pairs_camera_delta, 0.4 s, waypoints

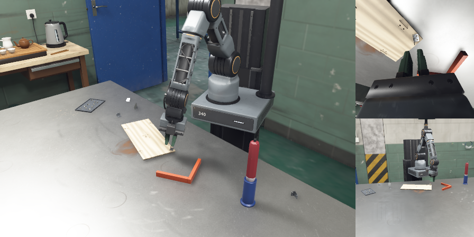R -28 87 1227, -14 86 50, 97 21 -9, 15. Base. Camera 1477, -2 -88 -47

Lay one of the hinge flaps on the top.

position x=-1 y=+4 z=+7 rotation rx=-0.2 ry=-0.3 rz=+0.2 grip=-1 | base forward=+0 left=+0 turn_left=+0.0
